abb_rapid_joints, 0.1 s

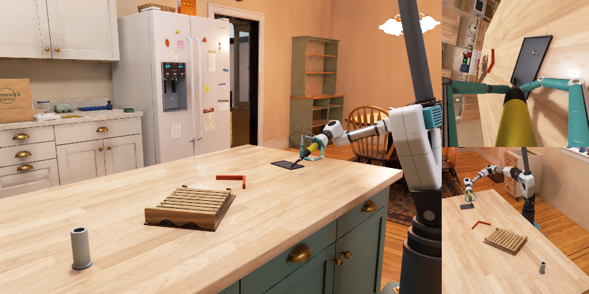R joints 87 71 -94 87 -25 55 -85, 646 -215 34, 20 86 -47, -30 -40 -86, 19, tips 0 -17 166, 15 7 166, -13 7 166. Torso joints 169. Base. Camera -230 1257 446, 68 -70 -20, -72 -69 -1
MoveAbsJ [87.4,70.7,-94.3,86.6,-25.2,54.6,-84.8], vmax, fine, tool0;
g_MoveTo 19.5;
Set_thumb [0.0,-17.1,165.7];
Set_index [14.7,7.1,165.8];
Set_middle [-13.4,6.7,165.6];
Set_torso [168.6];
Set_base [0.0,0.0,0.0];

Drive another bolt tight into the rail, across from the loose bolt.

MoveAbsJ [87.7,70.5,-94.3,87.0,-25.9,54.0,-83.9], vmax, fine, tool0;
g_MoveTo 4.6;
Set_thumb [0.0,4.6,150.8];
Set_index [-11.1,-10.8,142.8];
Set_middle [5.9,-4.7,150.8];
